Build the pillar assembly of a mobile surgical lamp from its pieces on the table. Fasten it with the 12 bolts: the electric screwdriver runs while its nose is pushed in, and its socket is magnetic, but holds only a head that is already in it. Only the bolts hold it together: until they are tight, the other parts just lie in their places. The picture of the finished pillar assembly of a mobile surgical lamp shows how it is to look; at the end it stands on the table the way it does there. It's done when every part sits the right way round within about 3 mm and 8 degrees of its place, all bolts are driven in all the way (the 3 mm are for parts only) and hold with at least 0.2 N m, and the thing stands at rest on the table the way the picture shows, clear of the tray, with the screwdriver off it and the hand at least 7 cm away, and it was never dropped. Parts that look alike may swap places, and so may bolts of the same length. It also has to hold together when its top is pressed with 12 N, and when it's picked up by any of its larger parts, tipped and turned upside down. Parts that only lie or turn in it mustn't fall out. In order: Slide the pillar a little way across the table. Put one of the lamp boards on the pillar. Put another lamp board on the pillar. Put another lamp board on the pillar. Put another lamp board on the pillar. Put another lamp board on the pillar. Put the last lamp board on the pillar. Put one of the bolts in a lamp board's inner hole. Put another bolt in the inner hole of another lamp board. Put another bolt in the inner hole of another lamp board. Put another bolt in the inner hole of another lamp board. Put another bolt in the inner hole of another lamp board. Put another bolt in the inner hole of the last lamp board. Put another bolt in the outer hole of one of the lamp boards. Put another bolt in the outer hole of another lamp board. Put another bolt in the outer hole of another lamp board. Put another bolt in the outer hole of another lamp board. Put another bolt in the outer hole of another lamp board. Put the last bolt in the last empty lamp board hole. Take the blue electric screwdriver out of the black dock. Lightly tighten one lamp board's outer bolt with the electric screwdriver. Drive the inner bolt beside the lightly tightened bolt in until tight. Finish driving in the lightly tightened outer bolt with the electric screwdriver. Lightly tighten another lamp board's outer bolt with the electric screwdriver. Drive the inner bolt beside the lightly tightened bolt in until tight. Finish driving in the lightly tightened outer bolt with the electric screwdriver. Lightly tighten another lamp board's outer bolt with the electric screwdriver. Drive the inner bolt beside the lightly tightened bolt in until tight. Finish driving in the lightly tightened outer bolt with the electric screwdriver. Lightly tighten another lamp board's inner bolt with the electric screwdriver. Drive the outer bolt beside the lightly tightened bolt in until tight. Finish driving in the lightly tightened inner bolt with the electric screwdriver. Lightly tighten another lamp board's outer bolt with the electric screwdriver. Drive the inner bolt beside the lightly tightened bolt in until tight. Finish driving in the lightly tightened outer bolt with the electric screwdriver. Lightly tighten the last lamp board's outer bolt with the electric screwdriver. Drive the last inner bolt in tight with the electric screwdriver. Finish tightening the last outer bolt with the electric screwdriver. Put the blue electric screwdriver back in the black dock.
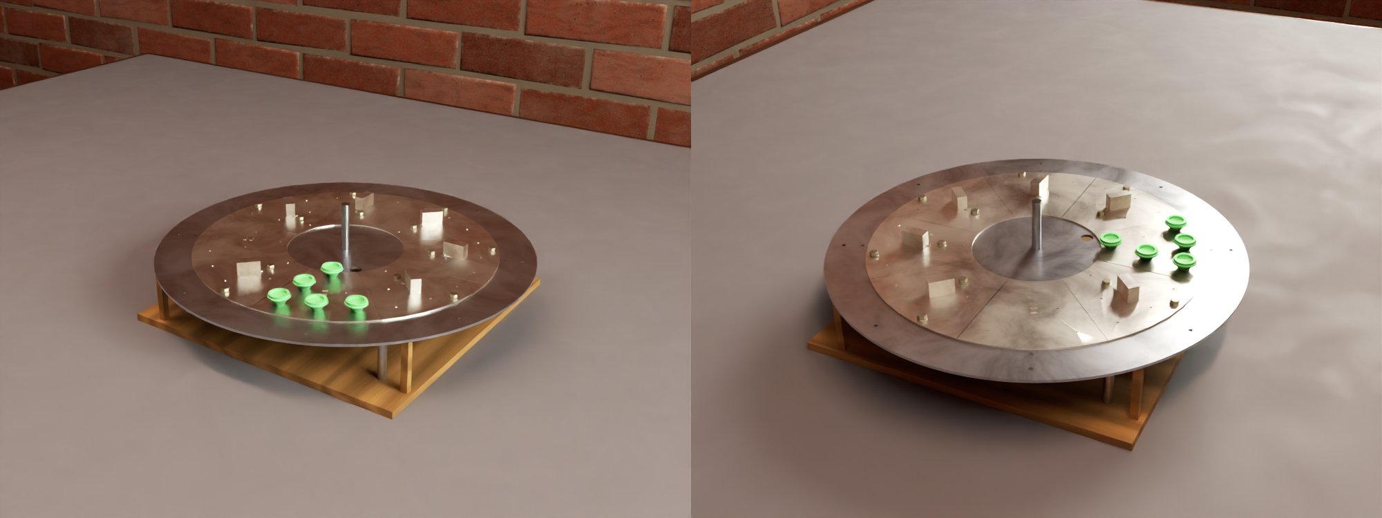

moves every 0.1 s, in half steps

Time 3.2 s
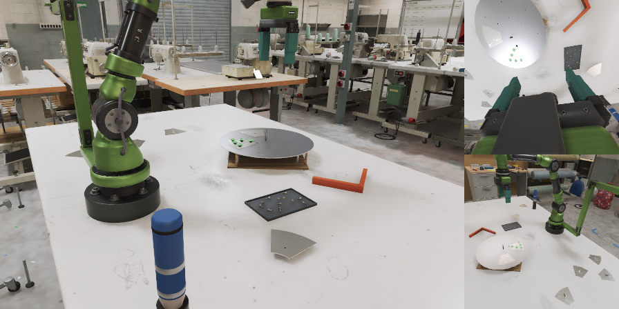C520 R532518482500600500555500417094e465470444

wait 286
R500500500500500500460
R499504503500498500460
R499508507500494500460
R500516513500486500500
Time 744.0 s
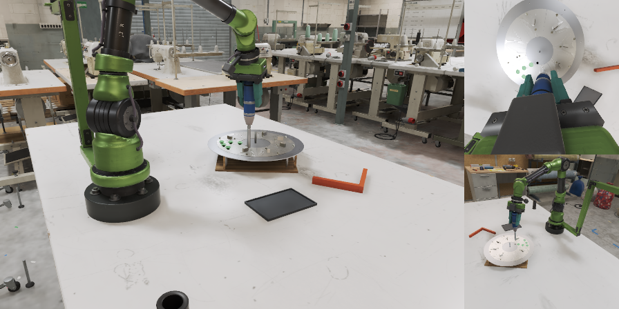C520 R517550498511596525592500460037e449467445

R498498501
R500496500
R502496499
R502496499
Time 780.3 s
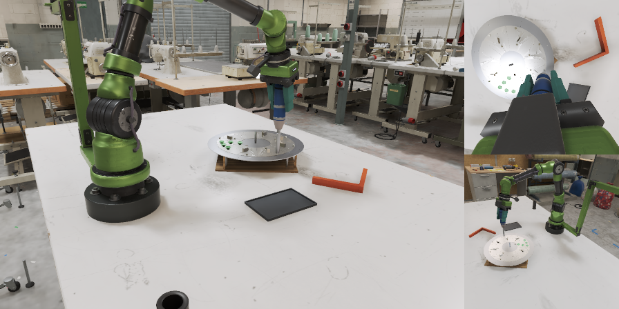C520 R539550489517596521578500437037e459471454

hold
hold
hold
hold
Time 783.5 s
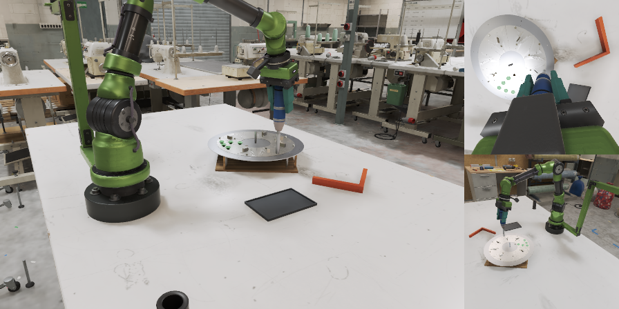C520 R539551489517596522578500438037e459471454

R500500500
R500500500500500500500
R500500500
R500500500
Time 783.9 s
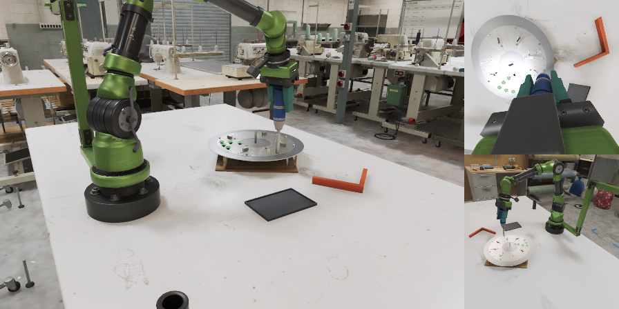C520 R539551489517596521578500438037e459471454

hold
hold
hold
hold
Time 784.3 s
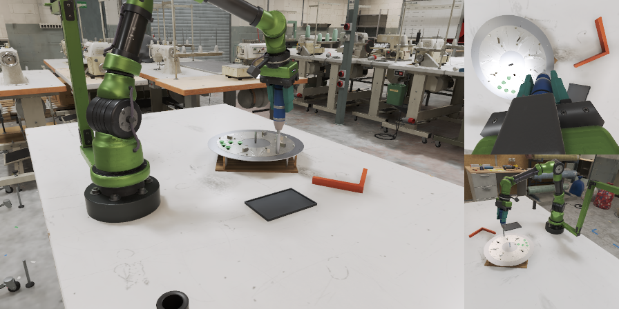C520 R539551489517596522578500438037e459471454

hold
hold
hold
hold
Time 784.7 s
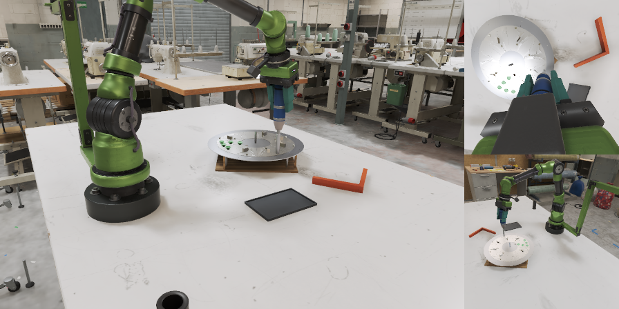C520 R539551489517596522578500438037e459471454

hold
hold
hold
hold
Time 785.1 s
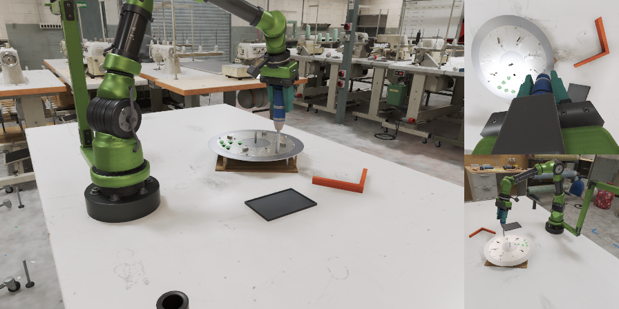C520 R539551489517596522578500438037e459471454

hold
hold
hold
hold
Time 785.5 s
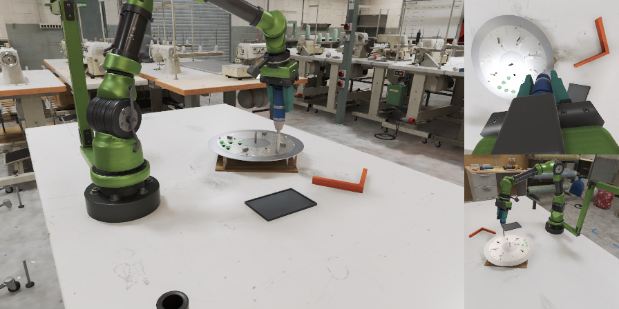C520 R539551489517596522578500438037e459471454

R500500500
hold
R500498500
R498496501
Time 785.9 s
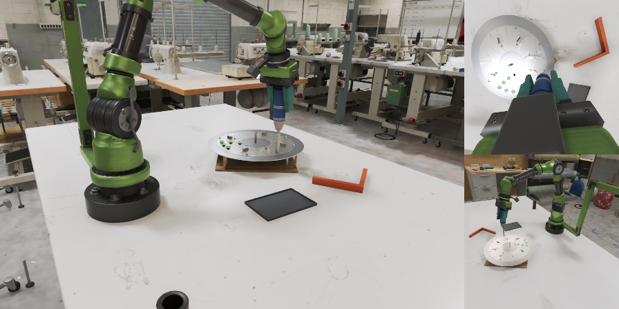C520 R539551489517596522578500438037e459471454

hold
R499494498
hold
R500494500
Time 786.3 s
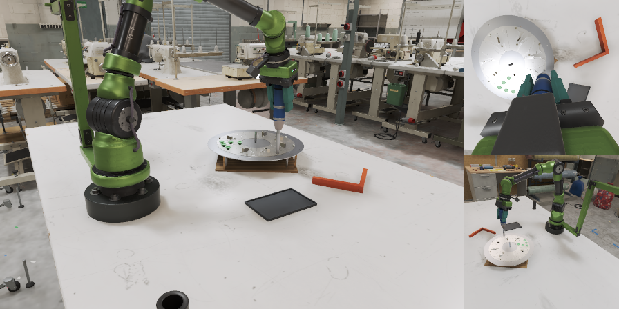C520 R539550488517596522578500438037e458471453

R501494502
hold
hold
R497498499
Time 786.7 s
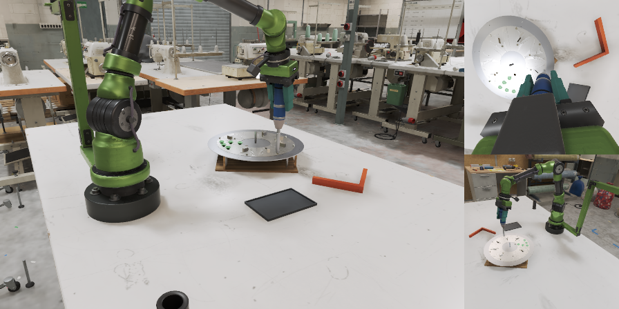C520 R539550489517596522578500438037e458471454

hold
R500496500
hold
R502494499
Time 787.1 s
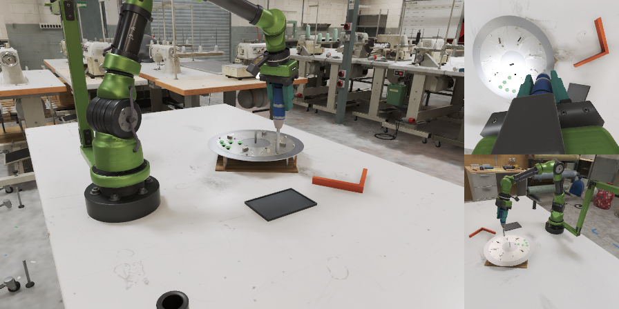C520 R539550489517596522578500438037e458471453

hold
R500496500
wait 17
R500496500
R500492500
